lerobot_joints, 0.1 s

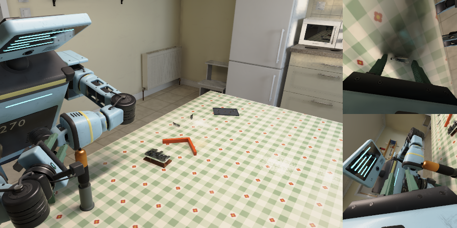R joints 110 31 -71 63 -10 101 -21, 520 -119 1055, -64 76 6, 33 35 -88, 30. L joints 112 2 -95 105 -100 89 -29, 353 -68 777, -2 3 -100, -73 68 4, 66. Torso joints 335. Base. Camera 1113 -455 1429, -52 74 -41, 81 59 3
{"right_j1.pos": 110.2, "right_j2.pos": 31.1, "right_j3.pos": -70.9, "right_j4.pos": 62.5, "right_j5.pos": -10.1, "right_j6.pos": 100.8, "right_j7.pos": -21.0, "right_grip.pos": 27, "left_j1.pos": 111.6, "left_j2.pos": 1.6, "left_j3.pos": -95.1, "left_j4.pos": 104.8, "left_j5.pos": -99.5, "left_j6.pos": 88.6, "left_j7.pos": -29.1, "left_grip.pos": 60, "t1.pos": 334.7, "forward.pos": 0.0, "left.pos": 0.0, "turn_left.pos": 0.0}

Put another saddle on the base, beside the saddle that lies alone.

{"right_j1.pos": 110.1, "right_j2.pos": 31.1, "right_j3.pos": -70.9, "right_j4.pos": 62.5, "right_j5.pos": -10.1, "right_j6.pos": 100.8, "right_j7.pos": -21.0, "right_grip.pos": 27, "left_j1.pos": 111.4, "left_j2.pos": 1.6, "left_j3.pos": -95.4, "left_j4.pos": 104.8, "left_j5.pos": -99.9, "left_j6.pos": 88.3, "left_j7.pos": -29.1, "left_grip.pos": 60, "t1.pos": 334.8, "forward.pos": 0.0, "left.pos": 0.0, "turn_left.pos": 0.0}
